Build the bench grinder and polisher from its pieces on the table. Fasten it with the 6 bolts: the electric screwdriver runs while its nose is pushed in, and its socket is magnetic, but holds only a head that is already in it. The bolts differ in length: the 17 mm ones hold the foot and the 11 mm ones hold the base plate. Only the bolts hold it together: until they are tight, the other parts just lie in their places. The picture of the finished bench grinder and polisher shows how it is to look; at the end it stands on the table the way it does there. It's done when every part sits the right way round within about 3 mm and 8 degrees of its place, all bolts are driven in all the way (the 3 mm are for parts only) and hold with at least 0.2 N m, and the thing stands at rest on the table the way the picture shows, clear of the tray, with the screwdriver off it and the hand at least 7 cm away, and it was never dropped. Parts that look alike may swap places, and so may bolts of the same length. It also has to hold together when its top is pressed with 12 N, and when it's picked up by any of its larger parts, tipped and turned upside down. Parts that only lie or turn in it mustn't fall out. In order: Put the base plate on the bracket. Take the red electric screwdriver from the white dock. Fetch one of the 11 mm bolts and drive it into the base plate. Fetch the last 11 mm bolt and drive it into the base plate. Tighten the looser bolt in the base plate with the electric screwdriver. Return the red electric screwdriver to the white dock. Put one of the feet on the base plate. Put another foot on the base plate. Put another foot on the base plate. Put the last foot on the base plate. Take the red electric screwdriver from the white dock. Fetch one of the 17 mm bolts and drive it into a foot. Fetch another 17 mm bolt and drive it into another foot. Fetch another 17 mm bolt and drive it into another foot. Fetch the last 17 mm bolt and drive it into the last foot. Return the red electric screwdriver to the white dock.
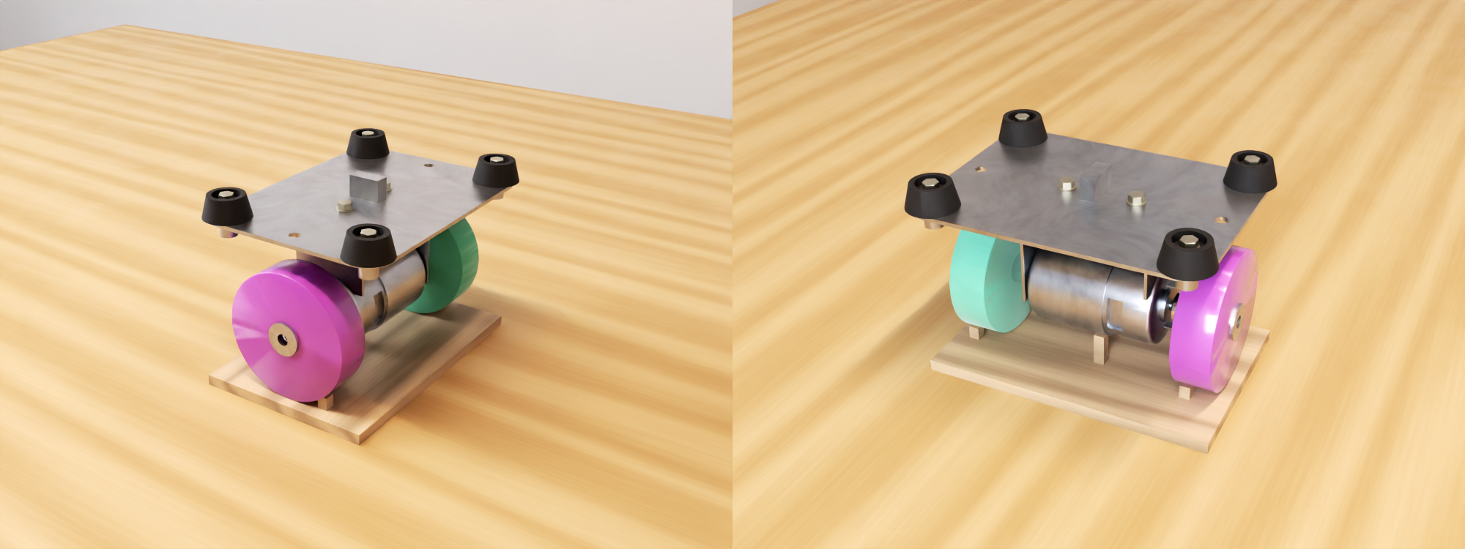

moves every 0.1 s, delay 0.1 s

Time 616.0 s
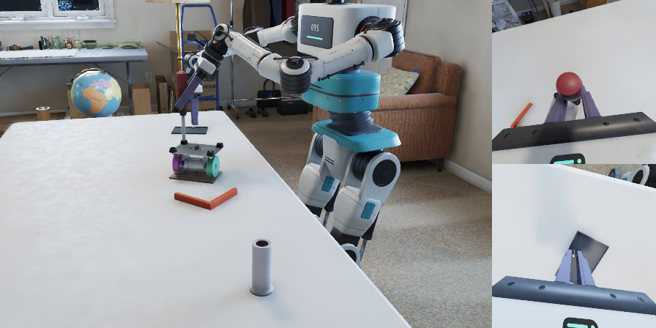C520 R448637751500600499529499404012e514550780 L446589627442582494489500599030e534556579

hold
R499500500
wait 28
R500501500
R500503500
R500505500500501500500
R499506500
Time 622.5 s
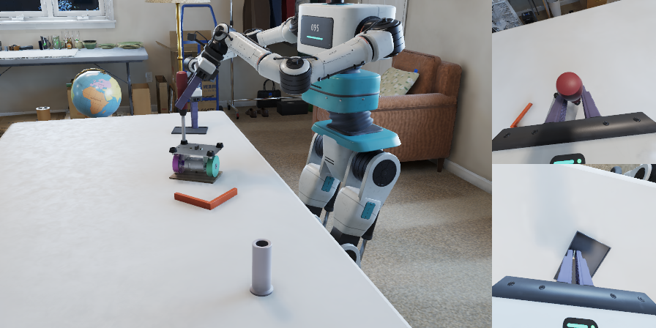C520 R448641750500600500528500404008e514552779 L446589627442582494489500599030e534556579

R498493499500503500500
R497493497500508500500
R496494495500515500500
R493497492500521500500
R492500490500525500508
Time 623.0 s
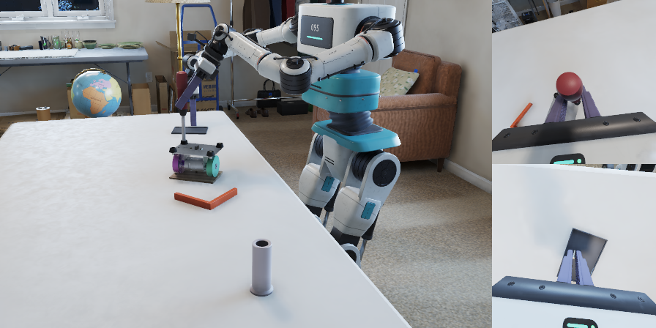C520 R446637749500600499511499401008e513552779 L446589627442582494489500599030e534556579

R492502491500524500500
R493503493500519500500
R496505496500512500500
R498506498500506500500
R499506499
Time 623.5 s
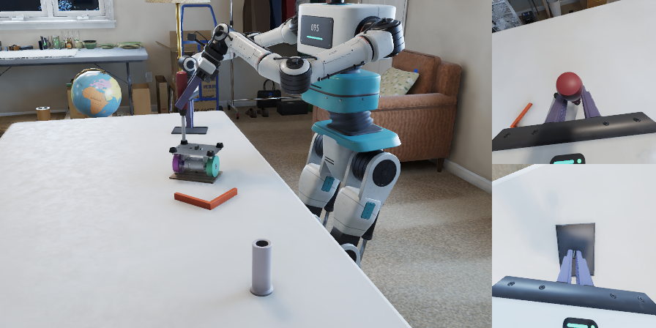C520 R443638745500600499478499403008e510555775 L446589627442582494489500599030e534556579

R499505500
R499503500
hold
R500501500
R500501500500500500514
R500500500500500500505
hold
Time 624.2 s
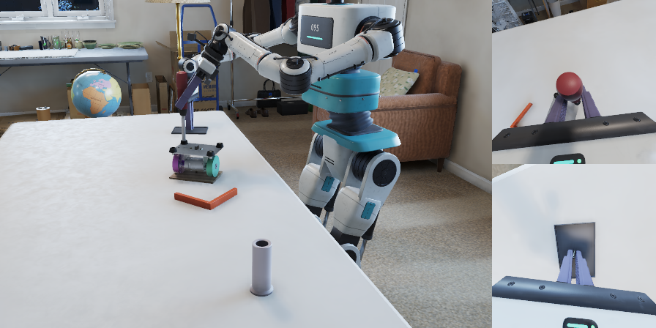C520 R443640745500600499476499403008e510556775 L446589627442582494489500599030e534556579

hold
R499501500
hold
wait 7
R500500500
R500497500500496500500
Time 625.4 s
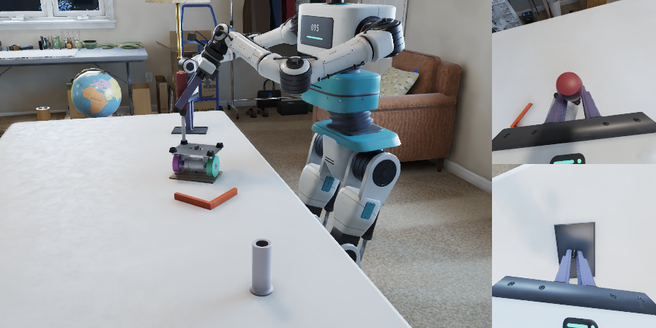C520 R443640745500600499476499403013e510556775 L446589627442582494489500599030e534556579

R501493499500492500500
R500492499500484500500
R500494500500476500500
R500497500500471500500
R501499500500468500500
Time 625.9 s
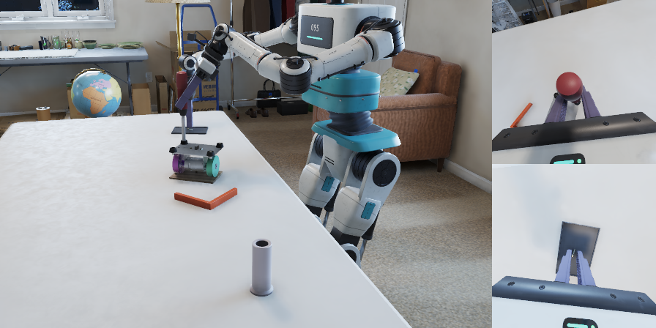C520 R443637745500600499506499400013e510555776 L446589627442582494489500599030e534556579

R501501500500466500500
R500501500500466500500
R500501500501466500500e498496500
R500501500501466500500
R500501500500467500500
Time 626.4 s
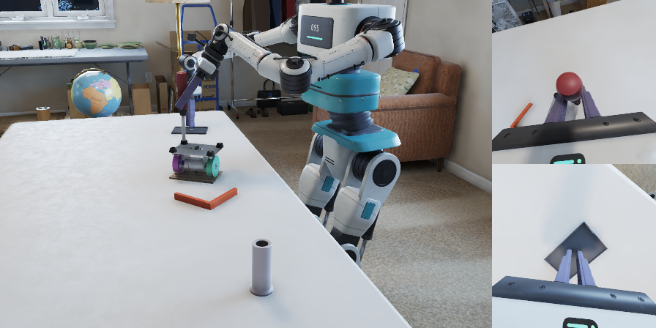C520 R443637745500600500560500420013e510554776 L446589627442582494489500599030e534556579

R501501499500467500500
R501501499500466500500
R500501500500466500500
R500501500500467500500
R501501500500467500500
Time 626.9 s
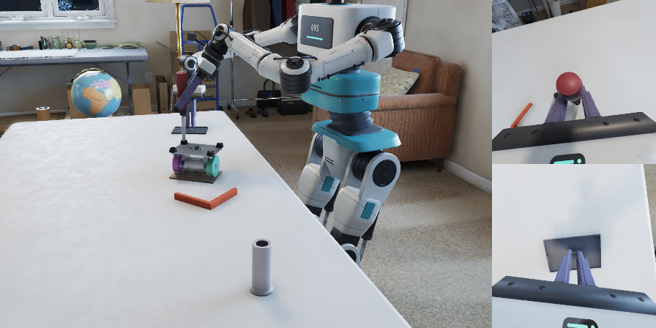C520 R444637745500600500598500478013e510553776 L446589627442582494489500599030e534556579

R501501500500466500500
R500501500500466500503
R500501500500466500500
R500501500500467500500
R500500500500467500500
